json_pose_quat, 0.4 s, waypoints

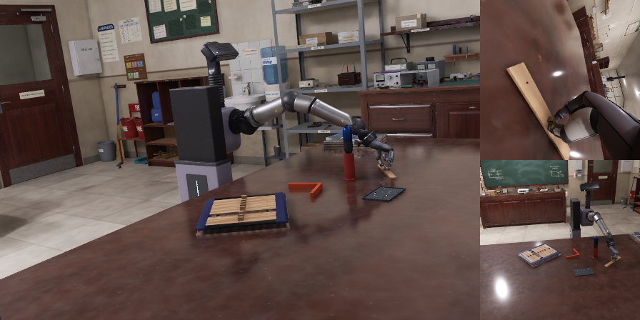R 87 -805 21, -28 -20 -94, 52 -85 3, 0, tips 13 31 104, 14 46 105, 5 38 53, -9 36 47. Base. Camera -1803 -1594 526, 76 62 -20, 61 -79 -11
{"arm": {"position": [0.087, -0.805, 0.021], "rotation": [0.060, 0.948, 0.263, -0.166], "gripper": 0.000, "thumb": [0.013, 0.031, 0.104], "index": [0.014, 0.046, 0.105], "middle": [0.005, 0.038, 0.053], "ring": [-0.009, 0.036, 0.047]}, "base": [0.000, 0.000, 0.000]}

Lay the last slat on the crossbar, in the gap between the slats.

{"arm": {"position": [0.087, -0.764, 0.180], "thumb": [0.015, 0.041, 0.101], "index": [0.015, 0.036, 0.102]}}
